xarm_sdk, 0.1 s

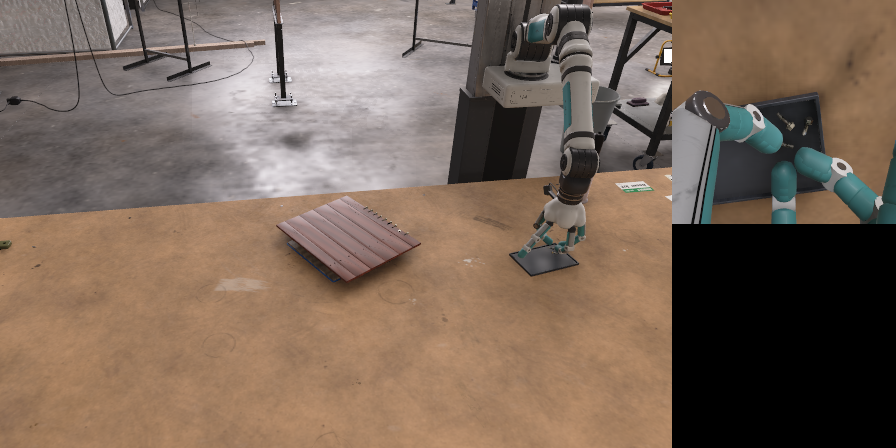R 696 -155 22, -2 0 -100, 80 59 -2, 16, tips 0 -16 133, 112 -36 130, 9 12 132, -10 13 133, -112 -36 130. Base. Camera 1744 -885 864, -82 11 -56, 14 99 0
arm.set_servo_cartesian([696.0, -154.7, 21.6, -179.1, -0.6, 126.4])
arm.set_gripper_position(84)
arm.move_thumb(0.0, -15.8, 132.8)
arm.move_index(112.0, -36.2, 129.9)
arm.move_middle(9.4, 12.2, 132.5)
arm.move_ring(-9.6, 13.1, 132.6)
arm.move_little(-111.8, -36.3, 129.9)
base.move(0.0, 0.0, 0.0)

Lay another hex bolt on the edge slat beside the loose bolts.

arm.set_servo_cartesian([695.8, -155.4, 25.6, -179.1, -0.6, 126.4])
arm.set_gripper_position(101)
arm.move_thumb(0.0, -18.2, 132.8)
arm.move_index(112.8, -36.4, 129.1)
arm.move_middle(10.9, 14.7, 132.5)
arm.move_ring(-10.7, 14.6, 132.7)
arm.move_little(-112.6, -36.6, 129.2)
base.move(0.0, 0.1, 0.0)
